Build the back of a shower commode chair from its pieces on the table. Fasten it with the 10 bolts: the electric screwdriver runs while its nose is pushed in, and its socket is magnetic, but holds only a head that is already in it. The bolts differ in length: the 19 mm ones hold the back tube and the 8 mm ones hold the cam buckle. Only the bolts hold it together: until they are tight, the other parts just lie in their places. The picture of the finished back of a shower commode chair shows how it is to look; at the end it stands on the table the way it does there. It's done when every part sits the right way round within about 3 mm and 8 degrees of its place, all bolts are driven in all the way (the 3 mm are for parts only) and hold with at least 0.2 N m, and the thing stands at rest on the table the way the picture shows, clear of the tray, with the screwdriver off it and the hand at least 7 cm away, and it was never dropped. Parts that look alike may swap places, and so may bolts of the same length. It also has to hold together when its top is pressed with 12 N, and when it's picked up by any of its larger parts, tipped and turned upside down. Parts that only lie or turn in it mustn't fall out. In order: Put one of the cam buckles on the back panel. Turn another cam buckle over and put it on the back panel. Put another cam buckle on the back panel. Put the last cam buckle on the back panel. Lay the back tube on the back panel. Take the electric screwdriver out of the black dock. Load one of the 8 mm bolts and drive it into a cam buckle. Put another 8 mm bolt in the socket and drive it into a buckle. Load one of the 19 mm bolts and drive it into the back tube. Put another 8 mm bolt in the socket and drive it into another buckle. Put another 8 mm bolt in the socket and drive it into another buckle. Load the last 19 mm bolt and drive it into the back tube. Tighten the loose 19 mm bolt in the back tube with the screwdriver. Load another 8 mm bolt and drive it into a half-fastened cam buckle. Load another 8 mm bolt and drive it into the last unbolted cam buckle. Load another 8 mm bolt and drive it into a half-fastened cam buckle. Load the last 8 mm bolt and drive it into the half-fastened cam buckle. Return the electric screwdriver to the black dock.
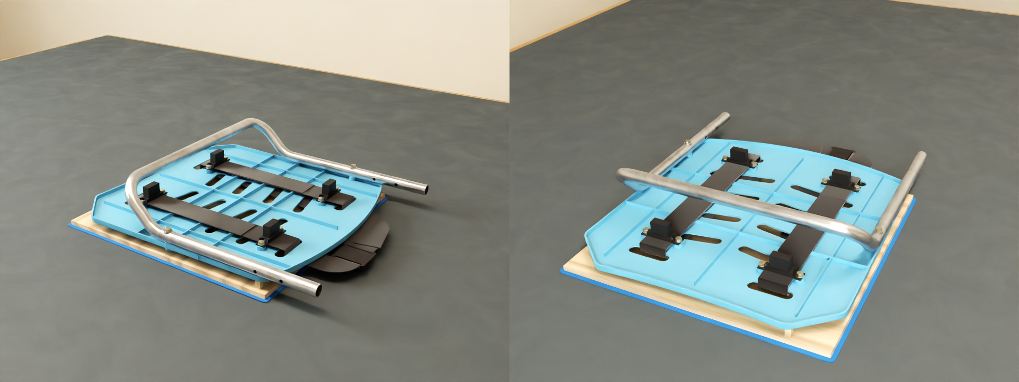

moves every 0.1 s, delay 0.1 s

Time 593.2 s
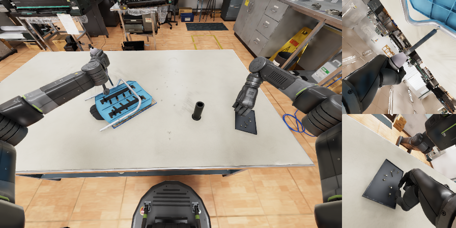C554 R588620340494600501461499408000t518536606i518558608m507544574r490540566l479539559e605560290 L398579393415510552447487416000t536438604i520465572m506466571r491471567l479472566e385564283

L499499496
L500499496m500489484
L501499497l498488482
L502499499
L502499501
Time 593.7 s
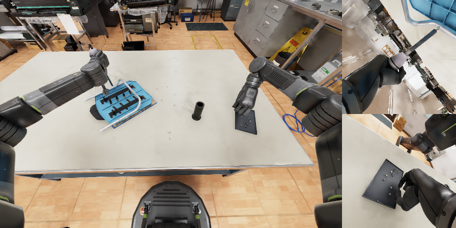C554 R588620340494600501461499408000t518536606i518558608m507544574r490540566l479539559e605560290 L398579392415510552447487416000t536438604i520465572m506466571r491471567l478472566e385564282

L501499502
L499499501l500488481
L498498499m499489484l499488481
hold
L499498497
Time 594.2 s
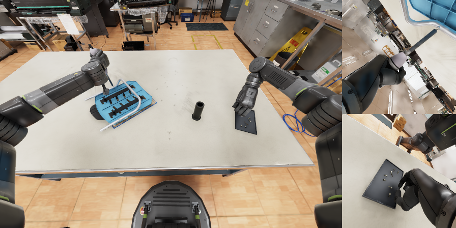C554 R588620340494600501461499408000t518536606i518558608m507544574r490540566l479539559e605560290 L398579393415510552447487416000t536438604i520465572m505466571r491471567l479472566e385564283

L500498497
L501499498
hold
hold
Lm500489484
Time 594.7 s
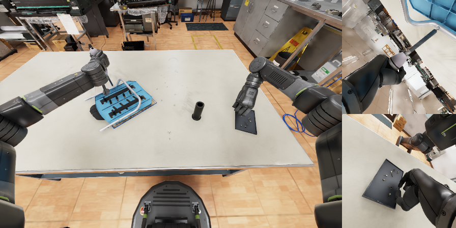C554 R588620340494600501461499408000t518536606i518558608m507544574r490540566l479539559e605560290 L398579393415510552447487416000t536438604i520465572m505466571r491471567l479472566e385564283

hold
Ll500487481
hold
hold
hold
Ll499488481
hold
hold
Lm501489484
hold
Ll499488481
Lr499486488
hold
hold
L500499499m500489484
hold
hold
hold
hold
hold
Lm499489484
hold
hold
hold
hold
Lr498486487
hold
hold
Lm500489484
hold
hold
hold
hold
Lr498486488l498488481
hold
hold
Ll499488481
Lm501489484
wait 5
Lm500489484l500488481
hold
L500500499
L500501499i502490482
L500502499
L500503499
